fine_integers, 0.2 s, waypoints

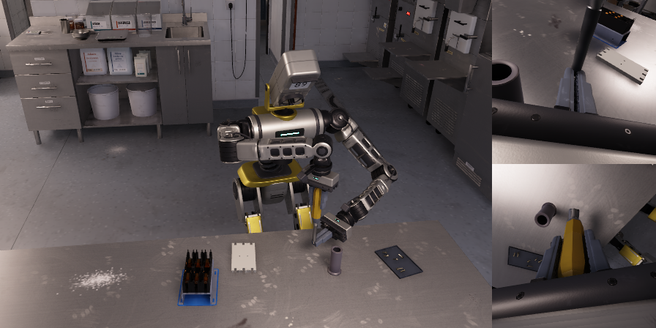R 473 -38 1012, 0 0 -100, -79 -61 0, 30. L 469 -27 845, 34 -91 -23, -94 -35 0, 3. Base. Camera 1615 -610 1864, -84 24 -49, 28 96 0
47345,-3790,101158,28154,-13921,60,2958,46885,-2664,84541,16616,-11563,13250,290,0,0,0

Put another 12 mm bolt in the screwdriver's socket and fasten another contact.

47338,-3785,101205,29251,-11465,54,0,46865,-2630,84525,16613,-11569,13254,33,0,2,3
